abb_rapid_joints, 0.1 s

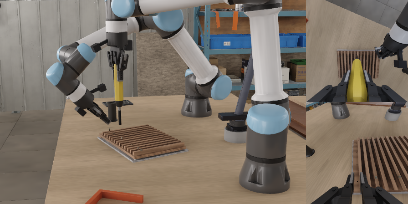R joints 22 41 72 70 91 3, 520 -97 85, -63 -26 -73, -34 94 -4, 12. L joints 29 7 91 98 90 50, 471 45 287, -1 0 -100, 37 -93 0, 29. Camera 569 1569 539, -14 -96 -23, -99 15 0
T_ROB_R: MoveAbsJ [21.6,41.2,72.0,69.6,90.6,2.7], vmax, fine, tool0;
T_ROB_R: g_MoveTo 12.4;
T_ROB_L: MoveAbsJ [28.6,7.2,91.2,98.2,90.3,50.1], vmax, fine, tool0;
T_ROB_L: g_MoveTo 28.6;

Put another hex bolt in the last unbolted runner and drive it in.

T_ROB_R: MoveAbsJ [19.2,36.5,77.8,73.0,93.2,6.6], vmax, fine, tool0;
T_ROB_L: MoveAbsJ [27.9,12.1,86.5,98.7,90.4,49.4], vmax, fine, tool0;
T_ROB_L: g_MoveTo 19.4;
